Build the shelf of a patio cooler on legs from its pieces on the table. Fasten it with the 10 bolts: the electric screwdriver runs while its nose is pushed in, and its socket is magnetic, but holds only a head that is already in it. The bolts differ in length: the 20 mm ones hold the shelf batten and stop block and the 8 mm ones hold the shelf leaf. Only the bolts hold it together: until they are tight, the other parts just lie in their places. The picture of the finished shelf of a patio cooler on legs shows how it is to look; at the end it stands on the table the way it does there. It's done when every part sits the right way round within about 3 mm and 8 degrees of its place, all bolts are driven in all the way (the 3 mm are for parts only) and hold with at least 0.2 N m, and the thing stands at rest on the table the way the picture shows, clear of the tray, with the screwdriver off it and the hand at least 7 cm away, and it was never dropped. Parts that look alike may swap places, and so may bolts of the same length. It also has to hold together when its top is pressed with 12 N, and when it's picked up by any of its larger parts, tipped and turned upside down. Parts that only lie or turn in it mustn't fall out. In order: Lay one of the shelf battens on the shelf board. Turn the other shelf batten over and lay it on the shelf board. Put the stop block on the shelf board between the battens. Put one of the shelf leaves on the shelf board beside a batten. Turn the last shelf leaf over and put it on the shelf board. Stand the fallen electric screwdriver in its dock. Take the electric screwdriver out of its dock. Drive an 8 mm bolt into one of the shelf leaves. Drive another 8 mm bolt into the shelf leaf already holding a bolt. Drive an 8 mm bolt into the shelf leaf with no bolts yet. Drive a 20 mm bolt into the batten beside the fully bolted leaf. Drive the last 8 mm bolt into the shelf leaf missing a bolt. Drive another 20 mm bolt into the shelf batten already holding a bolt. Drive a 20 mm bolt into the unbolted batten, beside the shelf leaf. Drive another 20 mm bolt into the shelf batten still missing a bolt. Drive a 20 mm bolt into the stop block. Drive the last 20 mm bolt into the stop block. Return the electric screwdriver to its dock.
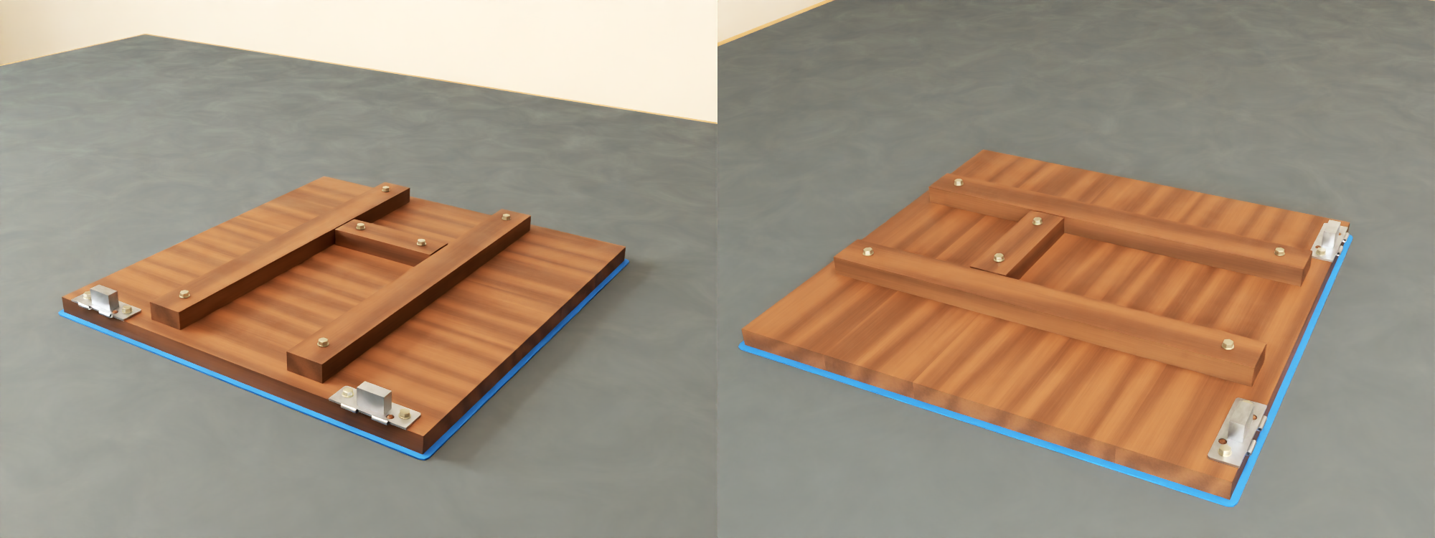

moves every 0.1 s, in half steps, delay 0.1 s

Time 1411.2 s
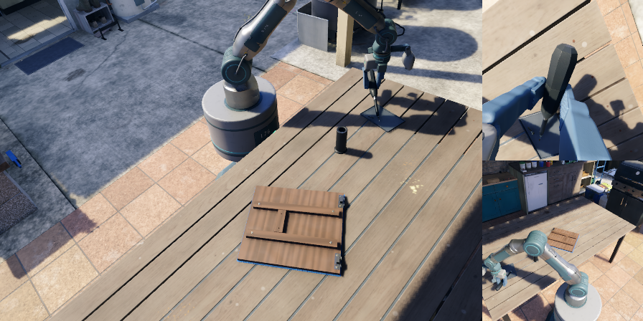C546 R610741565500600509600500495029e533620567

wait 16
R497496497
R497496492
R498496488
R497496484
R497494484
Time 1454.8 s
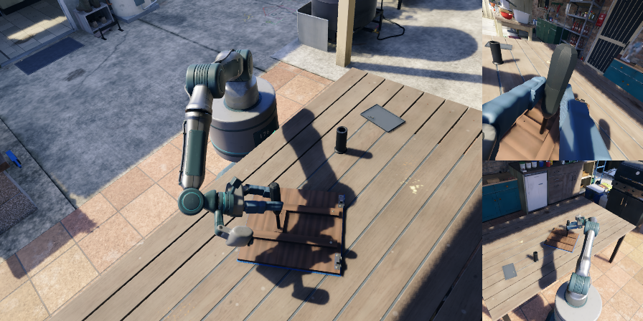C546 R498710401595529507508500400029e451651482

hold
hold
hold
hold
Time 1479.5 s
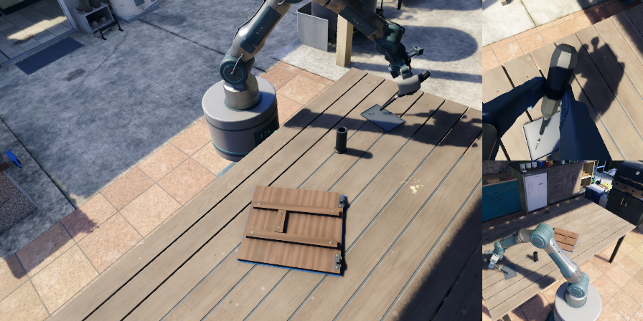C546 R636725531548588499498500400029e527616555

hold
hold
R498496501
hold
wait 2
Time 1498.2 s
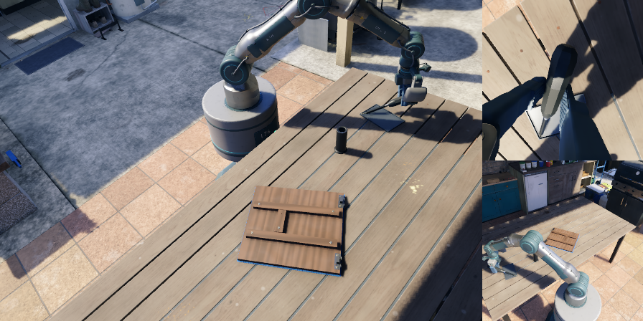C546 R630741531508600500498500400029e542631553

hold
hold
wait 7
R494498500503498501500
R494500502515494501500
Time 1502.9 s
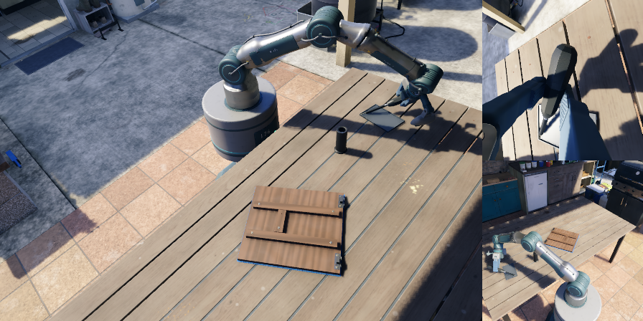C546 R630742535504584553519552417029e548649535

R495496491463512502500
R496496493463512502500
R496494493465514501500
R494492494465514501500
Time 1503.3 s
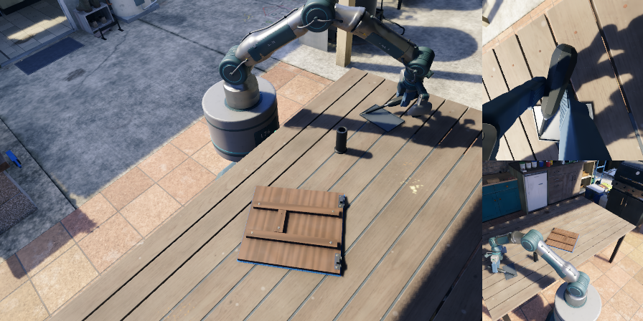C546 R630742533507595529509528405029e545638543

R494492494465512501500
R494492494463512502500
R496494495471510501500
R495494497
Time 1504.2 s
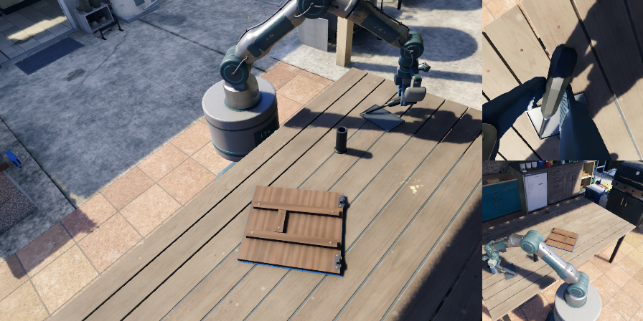C546 R629741532508600500497500400029e542631553

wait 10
R496498499
R496502499502498506500
R498510501506496511500
R498514501508496516500
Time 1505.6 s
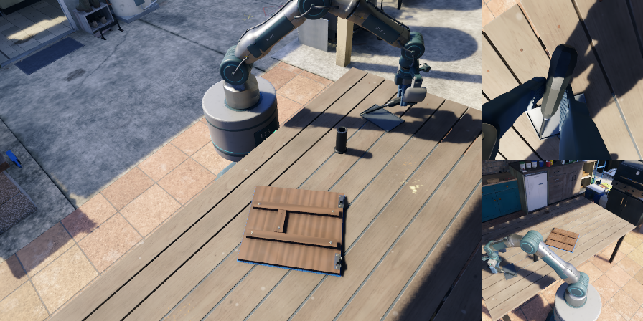C546 R629742532506600501498501400029e543632553

R498514501508496516500
R500508500506498513500
R504500501504498507500
R508494499
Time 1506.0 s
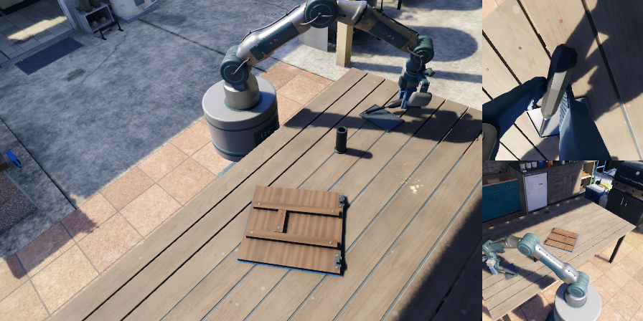C546 R630745532496600506500506400029e548639551

R511488501
R506478500
R502466499501500496500
R494460496500502487500
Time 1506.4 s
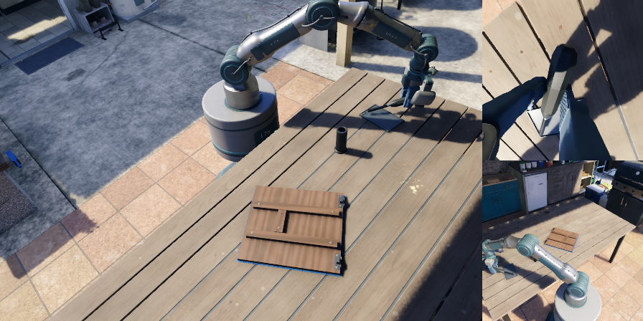C546 R632742532496600506500506400029e549641551

R487460492497502480500
R482456489497502473500
R478450491498502469500
R473448488497500467500
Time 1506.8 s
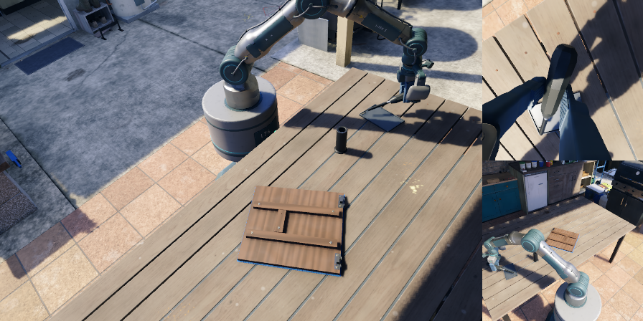C546 R630735530512599504499504400029e541630551

R469450489497502465500
R466454488497502465500
R465456491495502468500
R465460491497502472500
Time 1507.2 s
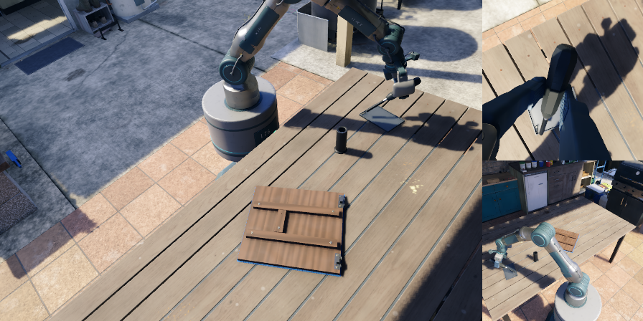C546 R624726528537593501499502400029e525616553

R468464492498502475500
R475472494499502479500
R482480496499502485500
R488488496
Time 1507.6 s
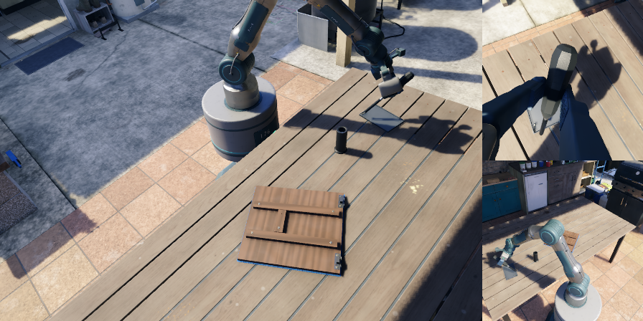C546 R618720526552585499497500400029e514608554

R493492498499500498500
hold
hold
hold
hold
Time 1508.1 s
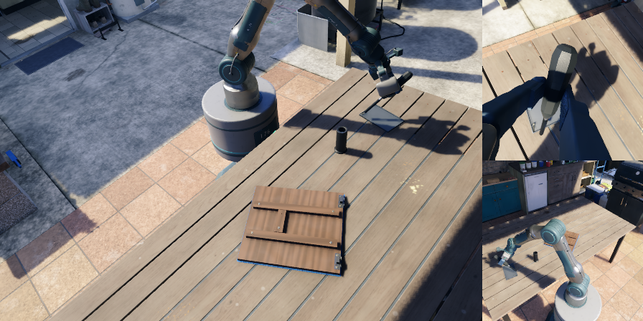C546 R618719526554584498497500400029e512607555

hold
hold
hold
R498496501499500498500
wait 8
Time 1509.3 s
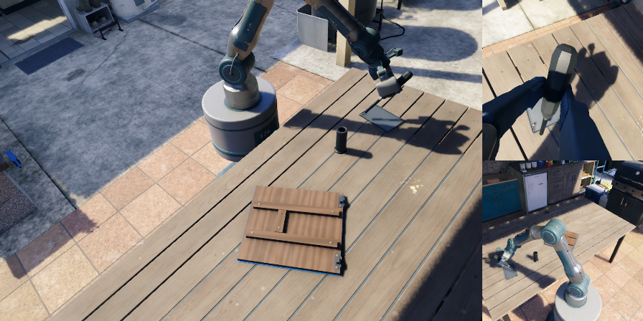C546 R618719526554584498497499400029e512607555

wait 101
R497496503
R502498512501494502500
R510502524501486504500
R519506538502480506500
R524508545500476506500
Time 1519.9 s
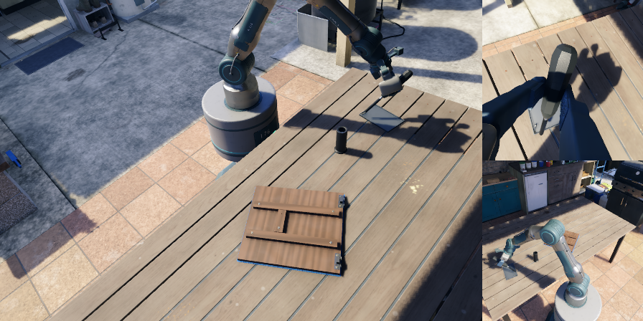C546 R619720529553585502504500400029e513607555

R522508547499476504500
R521508544499478504500
R517510532501486504500
R514510523501492502500
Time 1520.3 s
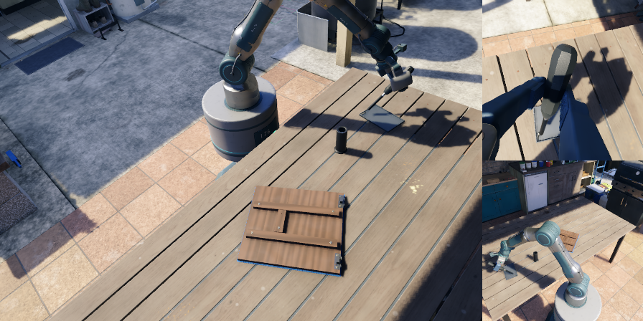C546 R625723538548587510520500402029e519610556

R506506513
hold
hold
hold
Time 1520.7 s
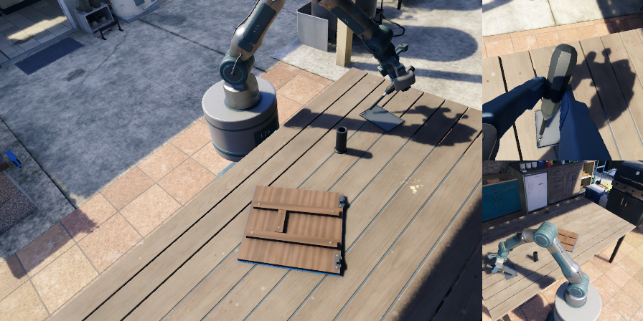C546 R626725541547587511522500402029e521612556

hold
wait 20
R501500502499500504500
R507508502499500509500
R511518502496500518500
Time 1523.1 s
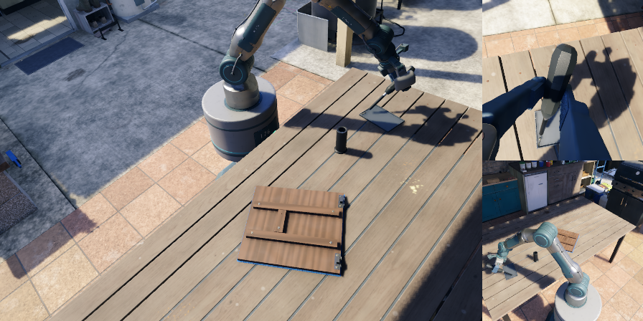C546 R627725541546588510522500402029e522612556

R513526502494502525500
R515530499493502530500
R514534497494502532500
R510534499494504532500
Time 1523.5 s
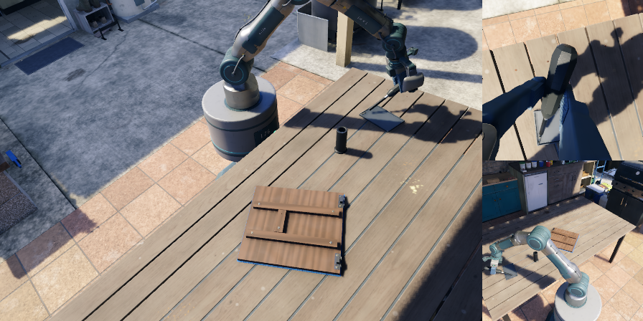C546 R630732541528596506521500402029e531619556

R506530500494504527500
R500524500496502518500
R496518499498500511500
R494512500498500507500
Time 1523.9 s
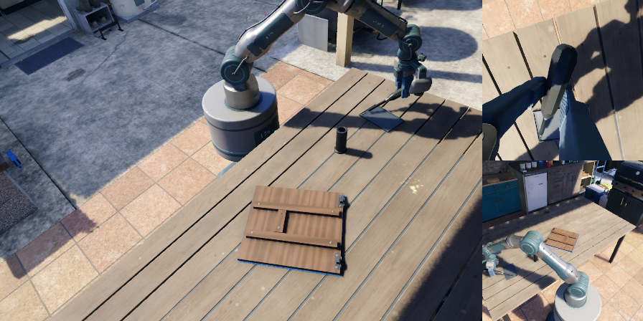C546 R632739541511599502519500402029e541629557

hold
hold
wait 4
R498496501
R498498501
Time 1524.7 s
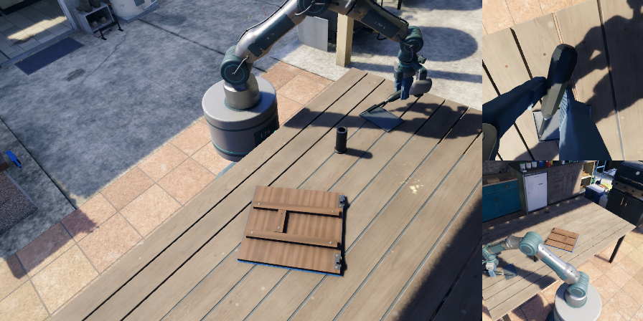C546 R631740541509600502519500402029e543631557

R498500501
R496500499
R496500499
hold
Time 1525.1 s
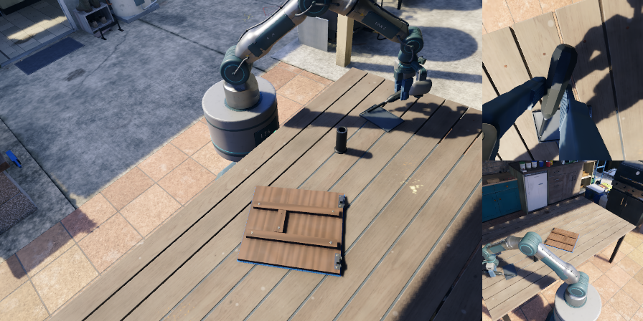C546 R631741541508600502519500402029e543631557

R498496501500500500500
R498494501
R498494501501500497500
hold
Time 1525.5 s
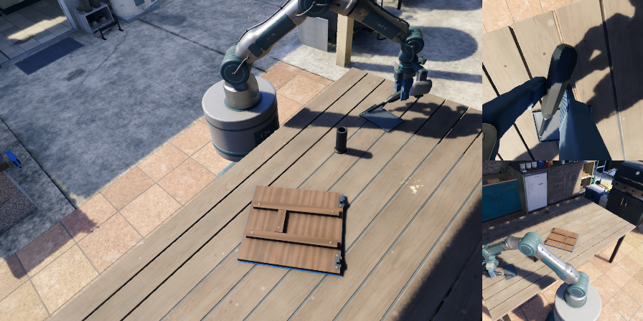C546 R631741541508600502519500402029e544632557

hold
hold
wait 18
R496496499
R493496498
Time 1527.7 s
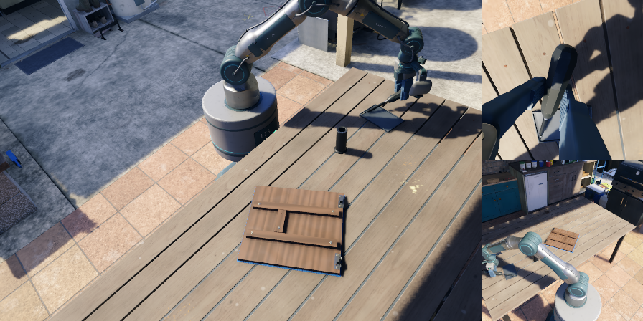C546 R631741541508600502519501402029e543631557

R490496495500502500500
R489496493
R489496493500502500500
R492496496
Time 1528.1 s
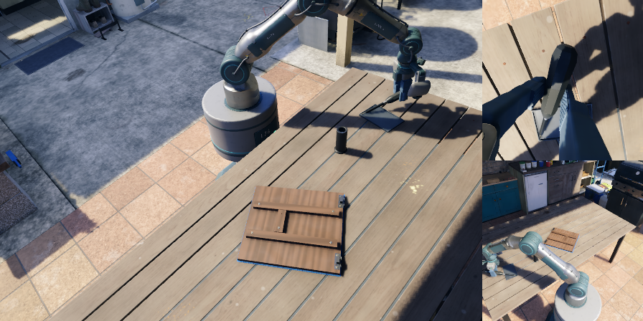C546 R630741540508600502518500402029e543631556

R494496500
hold
hold
hold
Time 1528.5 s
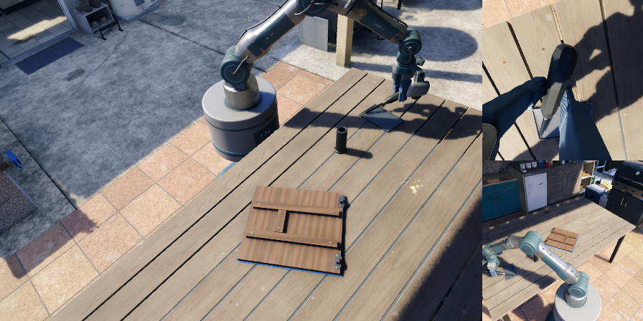C546 R629741539508600502518500402029e542630556

R497496499
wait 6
R496496499
R494498500
hold
R494498500
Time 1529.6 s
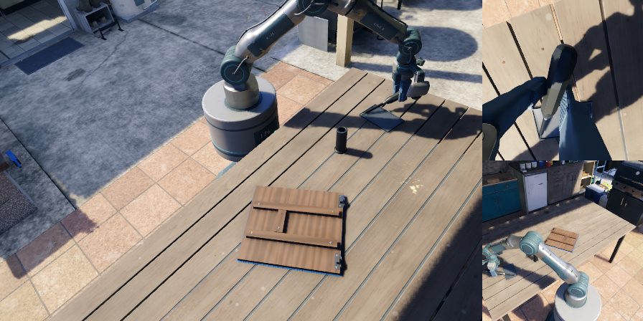C546 R629741539508600502518500402029e542630556

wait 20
R494498500499500498500
R492496496489506498500
R494494494475510496500
R495494497477508495500
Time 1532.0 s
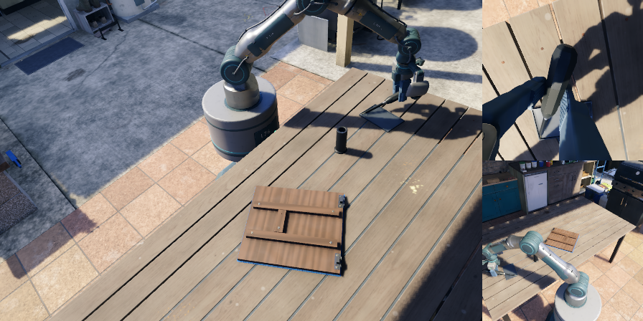C546 R629741539508600499516498401029e542629557

hold
hold
hold
hold
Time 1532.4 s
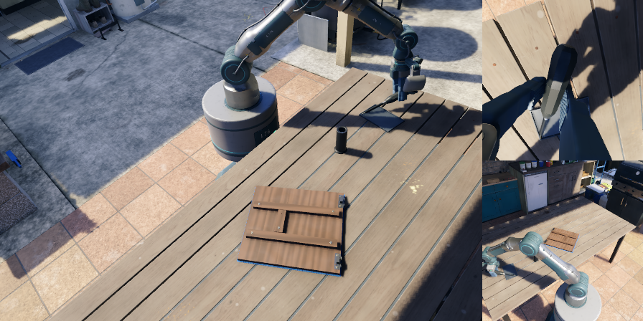C546 R629741539510599489512488401029e541628560

hold
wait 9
R493500498506496500500
R494502500520490504500
R494504502532486506500
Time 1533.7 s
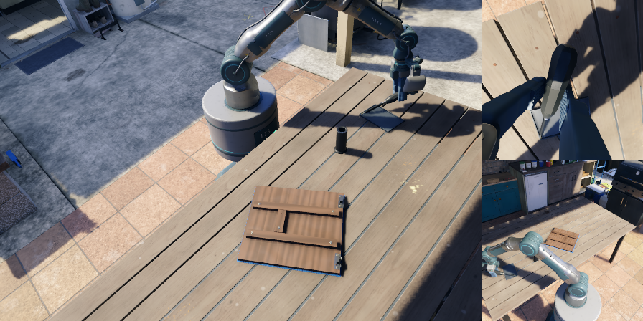C546 R629741539510599490513489401029e541628559

R495504504534484505500
R496502506535484505500
R496500506535484505500
R496500506535484505500
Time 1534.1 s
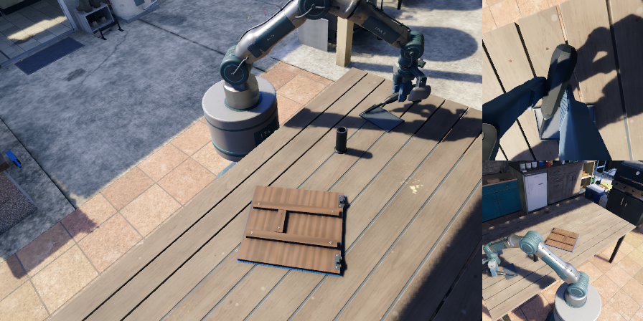C546 R629742540505599514521513403029e544633552

R497500505535484505500
R497500505535484505500
R496500506535484505500
R496498506537486504500
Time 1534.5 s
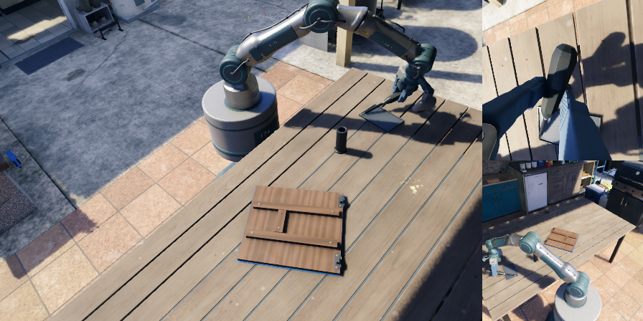C546 R629742541498592539530538412029e548642544

R494498508537484504500
R494498506537484504500
R494496508535484505500
R494496508535486505500
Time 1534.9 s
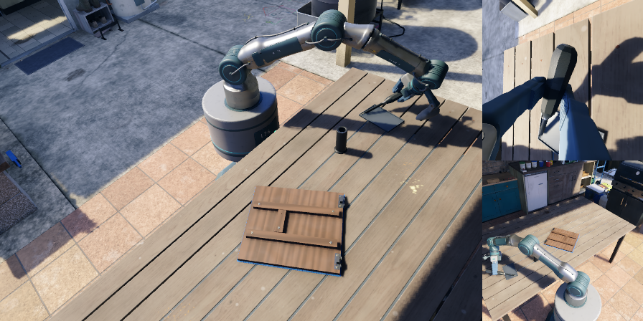C546 R629743543489579560536560429029e553656537

R494496508537486504500
R494496506531488504500
hold
hold
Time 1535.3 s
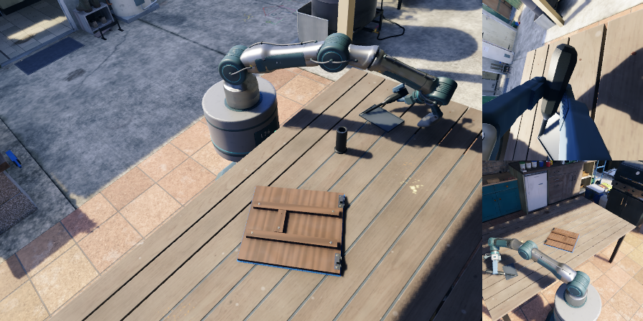C546 R628742544479562576539576449029e558675532

R494496500501500497500
hold
hold
hold
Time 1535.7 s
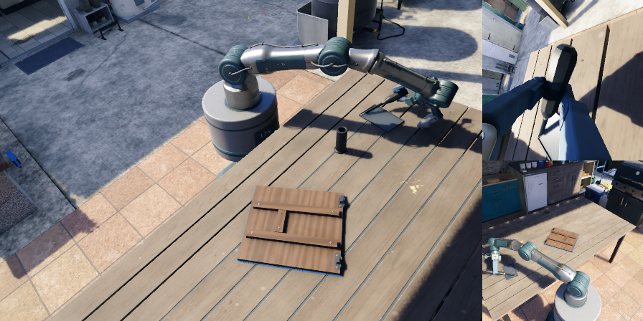C546 R628742544479560577540577451029e558676532

hold
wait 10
R495498497489504498500
R496500495473510494500
R496498493463512491500
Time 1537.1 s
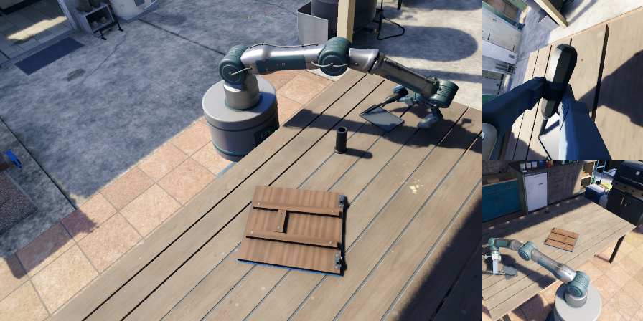C546 R628743544480562576539576448029e557674532

R495498491463512491500
R497498491464512493500
R499498490464512493500
R497496491463512491500
